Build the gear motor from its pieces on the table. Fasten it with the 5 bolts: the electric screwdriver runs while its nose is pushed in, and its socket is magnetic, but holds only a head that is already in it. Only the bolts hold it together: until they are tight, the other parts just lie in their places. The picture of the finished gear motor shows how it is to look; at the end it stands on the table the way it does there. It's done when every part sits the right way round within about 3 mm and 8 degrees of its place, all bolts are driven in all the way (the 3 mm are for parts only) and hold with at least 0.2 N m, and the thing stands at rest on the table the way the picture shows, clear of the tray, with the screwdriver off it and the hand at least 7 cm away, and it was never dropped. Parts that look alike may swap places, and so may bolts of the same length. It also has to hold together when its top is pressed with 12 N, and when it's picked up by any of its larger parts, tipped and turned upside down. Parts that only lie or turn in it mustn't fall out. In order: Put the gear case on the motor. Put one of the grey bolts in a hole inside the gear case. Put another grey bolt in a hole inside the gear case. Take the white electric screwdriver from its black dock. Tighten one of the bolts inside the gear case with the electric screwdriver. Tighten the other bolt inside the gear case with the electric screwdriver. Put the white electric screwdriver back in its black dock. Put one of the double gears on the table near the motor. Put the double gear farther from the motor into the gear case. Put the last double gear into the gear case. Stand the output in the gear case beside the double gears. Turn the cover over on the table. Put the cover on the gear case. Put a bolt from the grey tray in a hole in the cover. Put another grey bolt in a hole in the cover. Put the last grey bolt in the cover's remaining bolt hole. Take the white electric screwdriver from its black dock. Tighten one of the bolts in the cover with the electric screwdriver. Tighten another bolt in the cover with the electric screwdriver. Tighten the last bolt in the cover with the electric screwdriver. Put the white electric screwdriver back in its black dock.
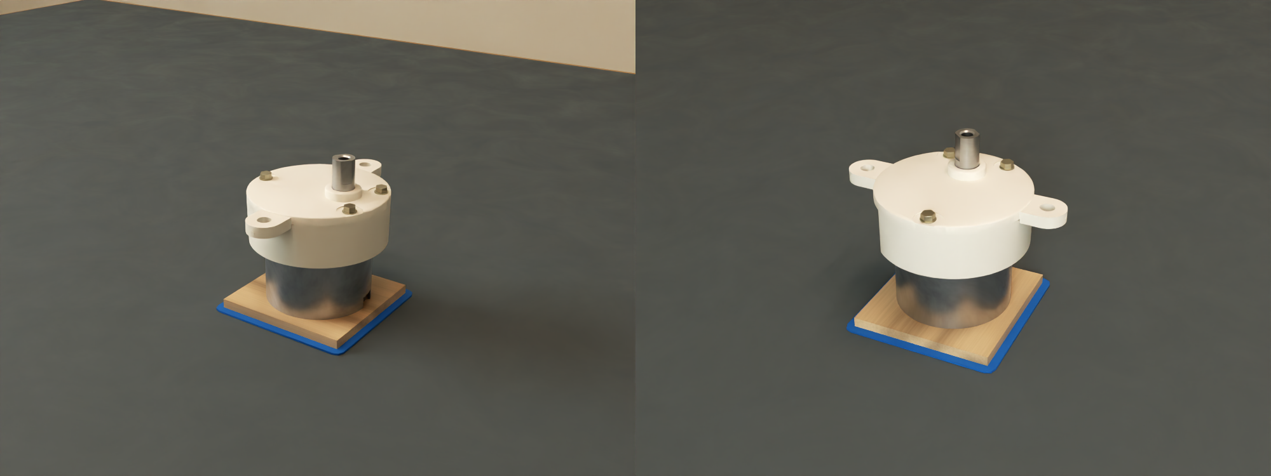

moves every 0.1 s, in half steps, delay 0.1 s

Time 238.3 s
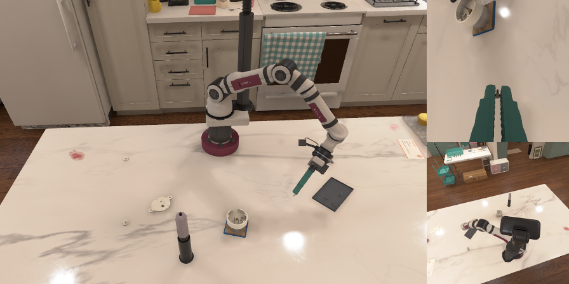C540 R565721439443570457526565571006

R452490486484554472500
R453492487483554473500
R454494489481554474500
R457494489482554476500
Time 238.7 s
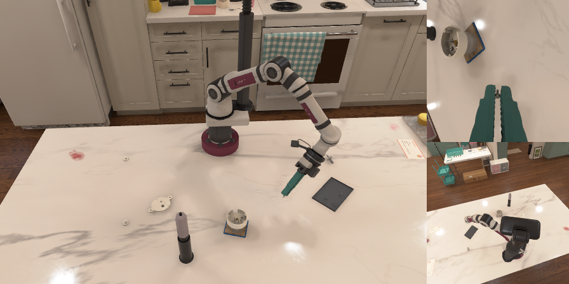C540 R555719436444577470563563546006

R456494487482554476500
R454494486482556478500
R454494486482556478500
R459496485482556478500
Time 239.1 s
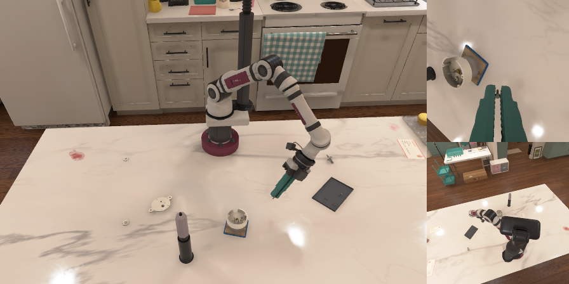C540 R546718433448584481584554509006

R459496485482556481500
R457496483482556481500
R457494483482556481500
R457496483483558483500
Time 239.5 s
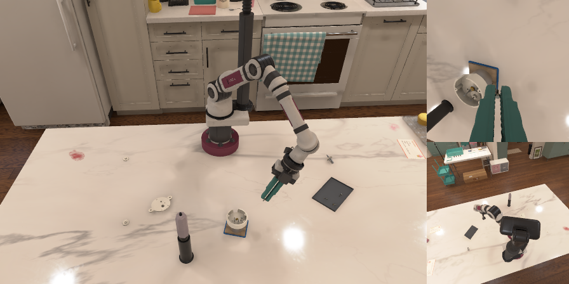C540 R537717430455589490586540468006

R459498485484558484500
R459498485483558486500
R457498483483558486500
R456498482483558486500
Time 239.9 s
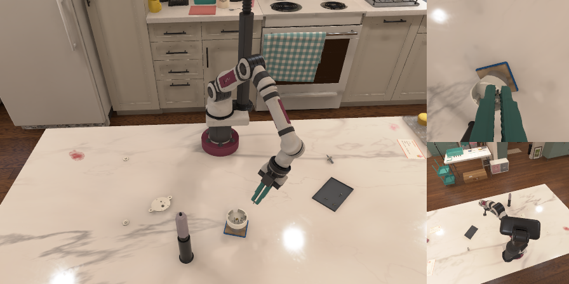C540 R528716427463593496569525432006

R456498479484558484500
R458498478486558486500
R459500479485558489500
R462502482485558489500
